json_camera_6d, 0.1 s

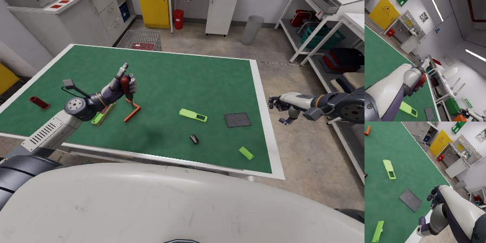R 375 -27 493, 0 49 87, -28 -84 48, 30, tips 16 16 107, 16 78 107, 7 43 74, -10 40 66, -21 39 60. L -170 -145 480, 100 -2 1, 2 87 -50, 0, tips 67 -95 79, 21 -47 87, 5 -42 83, -11 -39 78, -30 -53 80. Base. Head 9 60. Camera 659, 0 -50 -87
{"right": {"position": [0.375, -0.027, 0.493], "rotation": [-0.961, 0.240, -0.135, -0.275, -0.836, 0.475], "gripper": 0.030, "thumb": [0.016, 0.016, 0.107], "index": [0.016, 0.078, 0.107], "middle": [0.007, 0.043, 0.074], "ring": [-0.010, 0.040, 0.066], "little": [-0.021, 0.039, 0.060]}, "left": {"position": [-0.170, -0.145, 0.480], "rotation": [0.001, -0.501, -0.865, 0.023, 0.865, -0.501], "gripper": 0.000, "thumb": [0.067, -0.095, 0.079], "index": [0.021, -0.047, 0.087], "middle": [0.005, -0.042, 0.083], "ring": [-0.011, -0.039, 0.078], "little": [-0.030, -0.053, 0.080]}, "base": [0.000, 0.000, 0.000], "head": [0.150, 1.047]}

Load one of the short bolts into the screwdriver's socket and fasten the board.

{"right": {"position": [0.373, -0.027, 0.492], "rotation": [-0.961, 0.239, -0.137, -0.275, -0.832, 0.482], "gripper": 0.030, "thumb": [0.016, 0.016, 0.108], "index": [0.016, 0.078, 0.107], "middle": [0.007, 0.043, 0.074], "ring": [-0.010, 0.040, 0.066], "little": [-0.021, 0.039, 0.060]}, "left": {"position": [-0.172, -0.145, 0.480], "rotation": [0.005, -0.501, -0.865, 0.024, 0.865, -0.501], "gripper": 0.000, "thumb": [0.064, -0.096, 0.080], "index": [0.021, -0.046, 0.081], "middle": [0.005, -0.042, 0.079], "ring": [-0.011, -0.038, 0.075], "little": [-0.030, -0.053, 0.079]}, "base": [0.001, -0.026, 0.000], "head": [0.148, 1.046]}
